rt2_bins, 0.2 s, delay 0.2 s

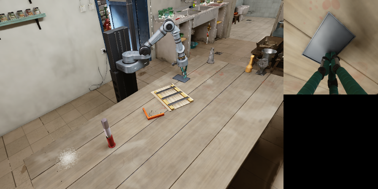R 444 355 777, 11 13 -99, -99 14 -9, 5. Base. Camera 1296 -894 1657, -64 51 -58, 67 73 -10

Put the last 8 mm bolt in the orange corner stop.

0 128 127 140 128 128 126 255 128 128 128
